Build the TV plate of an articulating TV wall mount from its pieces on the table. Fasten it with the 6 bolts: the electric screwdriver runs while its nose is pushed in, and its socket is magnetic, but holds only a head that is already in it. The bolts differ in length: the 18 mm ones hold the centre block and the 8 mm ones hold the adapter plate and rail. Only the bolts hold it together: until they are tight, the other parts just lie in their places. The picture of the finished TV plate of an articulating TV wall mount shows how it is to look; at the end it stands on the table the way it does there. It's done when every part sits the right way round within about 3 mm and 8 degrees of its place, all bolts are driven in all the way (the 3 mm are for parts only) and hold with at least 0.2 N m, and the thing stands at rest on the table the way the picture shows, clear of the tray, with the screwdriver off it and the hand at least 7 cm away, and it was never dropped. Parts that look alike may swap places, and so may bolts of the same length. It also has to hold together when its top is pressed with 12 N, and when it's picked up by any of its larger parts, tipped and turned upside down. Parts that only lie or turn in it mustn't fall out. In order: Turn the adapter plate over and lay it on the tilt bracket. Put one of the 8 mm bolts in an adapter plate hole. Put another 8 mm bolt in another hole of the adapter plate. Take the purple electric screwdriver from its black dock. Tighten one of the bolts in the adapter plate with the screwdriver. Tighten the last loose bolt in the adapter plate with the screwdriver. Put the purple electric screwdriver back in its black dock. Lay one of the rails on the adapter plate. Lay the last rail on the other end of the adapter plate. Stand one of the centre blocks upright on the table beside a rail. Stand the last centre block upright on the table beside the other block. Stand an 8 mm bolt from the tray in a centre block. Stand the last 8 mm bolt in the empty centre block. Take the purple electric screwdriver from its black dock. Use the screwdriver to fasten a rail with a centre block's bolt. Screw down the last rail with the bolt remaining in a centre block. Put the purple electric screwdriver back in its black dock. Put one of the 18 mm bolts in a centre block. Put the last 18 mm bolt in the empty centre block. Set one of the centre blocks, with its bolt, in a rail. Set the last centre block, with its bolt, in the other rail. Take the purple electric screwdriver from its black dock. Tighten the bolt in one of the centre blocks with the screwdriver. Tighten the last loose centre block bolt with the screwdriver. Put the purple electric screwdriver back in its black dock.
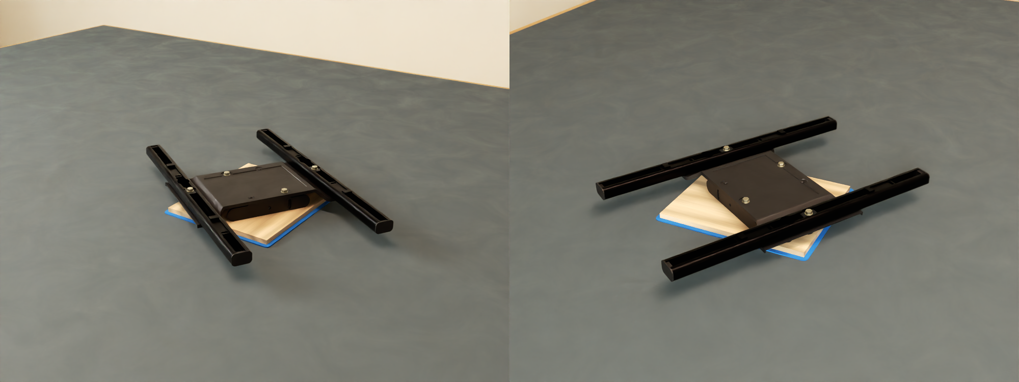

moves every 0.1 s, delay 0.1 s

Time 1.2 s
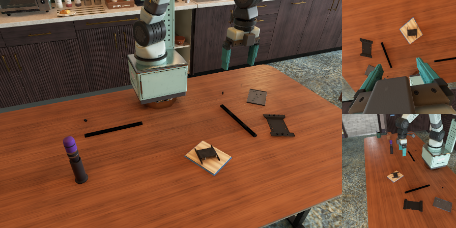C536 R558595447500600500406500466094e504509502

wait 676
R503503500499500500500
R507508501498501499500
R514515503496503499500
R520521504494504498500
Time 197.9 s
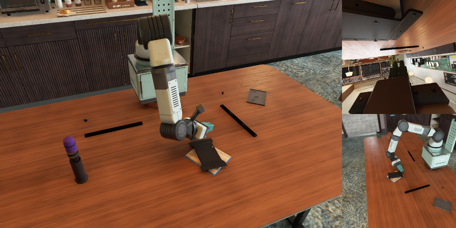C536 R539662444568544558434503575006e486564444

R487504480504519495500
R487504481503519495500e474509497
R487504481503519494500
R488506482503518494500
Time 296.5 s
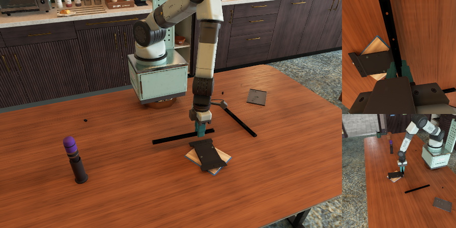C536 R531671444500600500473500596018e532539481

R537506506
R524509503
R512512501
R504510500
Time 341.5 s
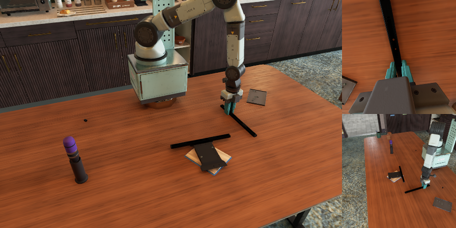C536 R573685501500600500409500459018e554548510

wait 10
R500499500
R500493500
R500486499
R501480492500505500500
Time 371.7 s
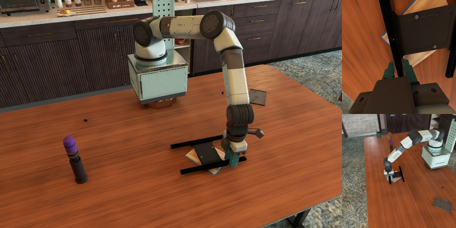C536 R556680413500600501474499597030e541568472

R509484514500488500500
R513487519500484500500
R514489521500482500500
R514491522500481500500
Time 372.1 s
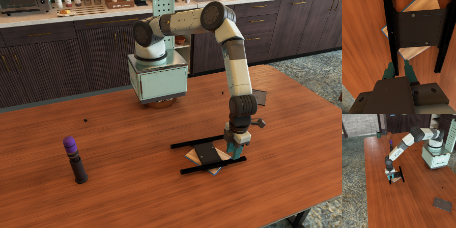C536 R559674418500600501461499592030e542561476

R515492523500480500504
R514491522500480500500
R514491523500480500500
R513491522500481500497
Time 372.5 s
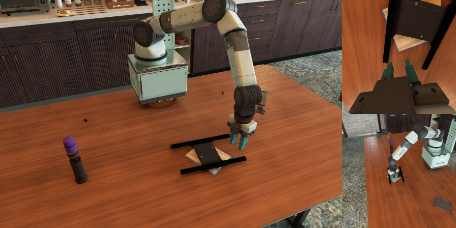C536 R565670427500600500436500577034e544555482

R513492523500481500500
R512492523500481500500
R512493522500481500500
R512494522500481500500
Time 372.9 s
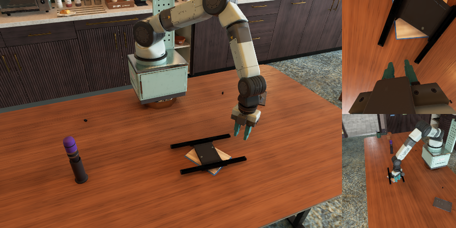C536 R571667436500600500418500557031e544550487

R512494523500480500500
R511494524500480500500
R511495524500481500500
R510496524500481500500
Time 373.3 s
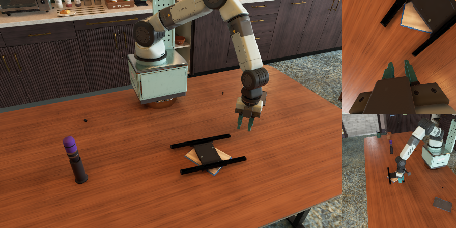C536 R575664446500600500405500532031e544545492

R509496524500480500500
R508496524500480500500
R507496524500481500500
R506497524501481500500
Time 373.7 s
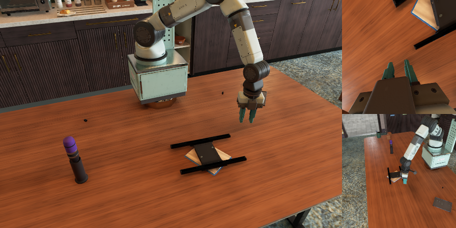C536 R579662456500600499400500504031e544542496

R506497523501481500504
R506498523500480500500
R506498523500480500500
R505498523500481500497
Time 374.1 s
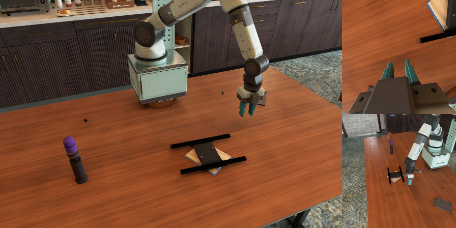C536 R582661465500600500403500476035e544539500

R504498523500481500500
R504499524500480500500
R503499522500481500500
R502499523500481500500
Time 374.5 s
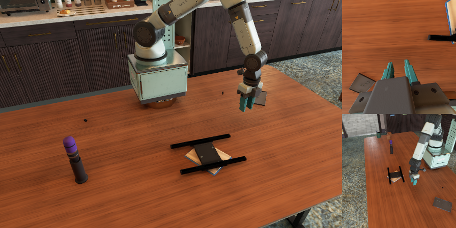C536 R583661475500600500413500450032e543536503

R502499522500481500500
R502500523500480500500
R501501524500480500500
R501501525500480500500
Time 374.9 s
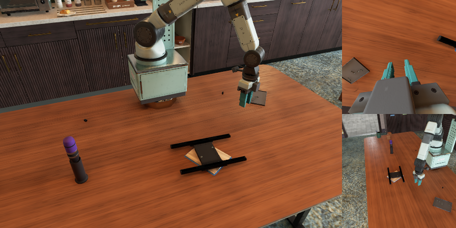C536 R584660484501600500430500428032e543534506

R501501523500481501500
R501502522500481500500
R500502522500481500500
R499502522500481500500
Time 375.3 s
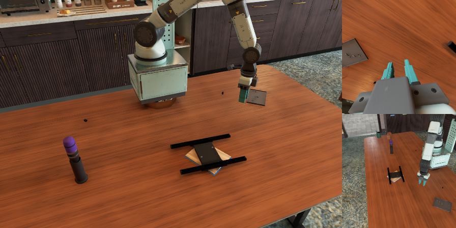C536 R585661494500600499453500412032e543533509

R499502522500481500504
R498502522501480500500
R498502522501480500500
R497502522500481500497
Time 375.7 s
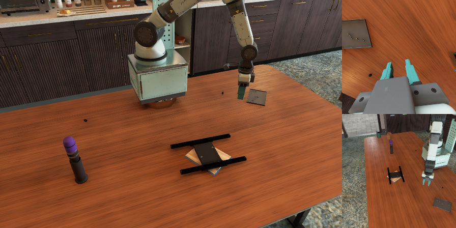C536 R584662503501600500480500402036e544533512

R496503523500481500500
R496503522500481500500
R496504521500481500500
R495504521500480500500
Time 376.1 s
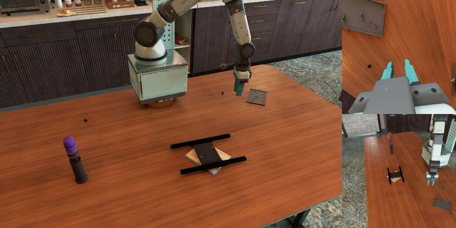C536 R583663512501600500507500400033e544532515

R495505521500480500500
R495505521500480500500
R494505520500481500500
R494505519500481500500
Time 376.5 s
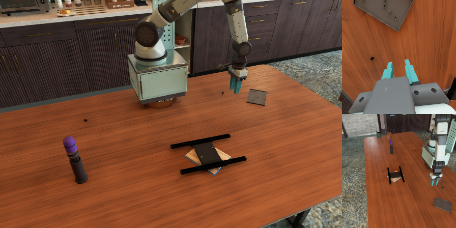C536 R581665521501600500535500406033e545533518

R494505520500481500500
R493506519500481500500
R492507519500480500504
R492507518500481500500
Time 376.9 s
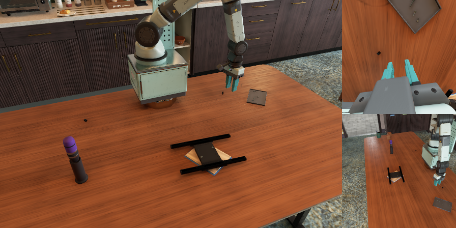C536 R578667529501600500560500420033e546533522

R492507517500481500497
R492507518500480500500
R492507519500480500500
R492509518500482500500
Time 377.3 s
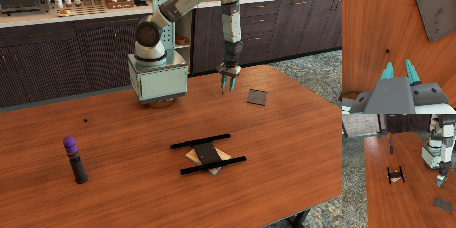C536 R575670537501600500580500439034e548535527

R493513516500483500500
R495516510500489500500
R498516506500494500500
R500511502
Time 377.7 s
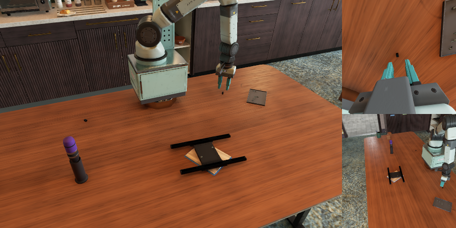C536 R572675543501600500591500459034e550538533

hold
hold
hold
hold
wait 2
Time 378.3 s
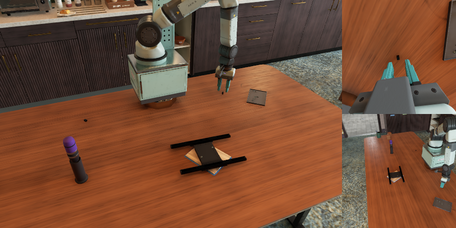C536 R572678544501600500592500461034e552540534

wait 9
R500501500500500500489
R500503499
R500505499
R500506500
R499506500500501500500
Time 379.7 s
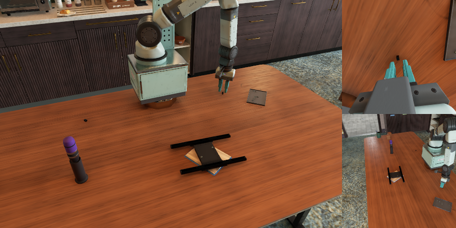C536 R572679543501600500592500461023e553541534

R499506500
R500506500
R500506500
R500505499
